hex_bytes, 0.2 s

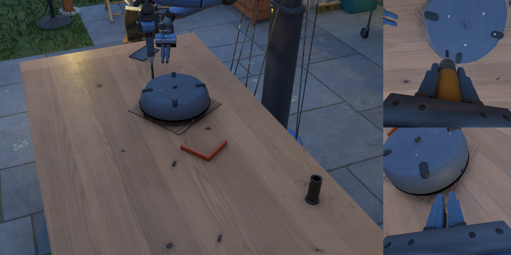R -132 973 1873, -5 66 -75, -100 0 6, 10. L -177 820 1691, 2 100 0, 12 0 -99, 34. Base. Camera 1855, -1 59 81, 100 1 0

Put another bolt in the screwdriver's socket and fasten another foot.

800800800800800800E53781957813800800800C3D800800800
